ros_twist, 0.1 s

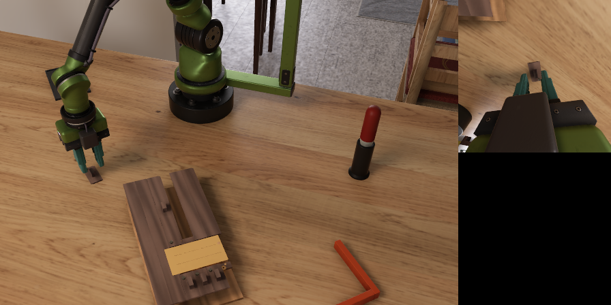R 330 -143 45, 0 0 -100, 76 -66 0, 28. Camera 1050 395 856, -70 -21 -68, -29 96 1

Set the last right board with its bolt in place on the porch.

twist: {linear: {x: 0.000, y: 0.001, z: -0.012}, angular: {x: 0.00, y: 0.00, z: 0.00}}
gripper: {position: 0.028}
